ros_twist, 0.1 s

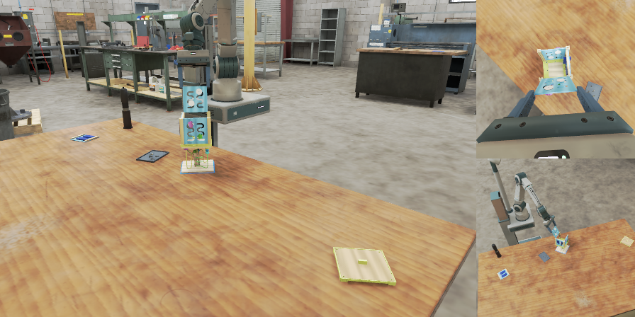R 318 -429 1042, 30 -26 -92, -68 -74 -1, 84. Base. Camera 1284 -1251 1231, -63 69 -35, 74 68 0

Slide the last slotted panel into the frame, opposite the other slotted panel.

twist: {linear: {x: 0.041, y: -0.034, z: 0.014}, angular: {x: 0.44, y: 0.49, z: -0.02}}
gripper: {position: 0.074}
cmd_vel: {linear: {x: 0.000, y: 0.000}, angular: {z: 0.00}}
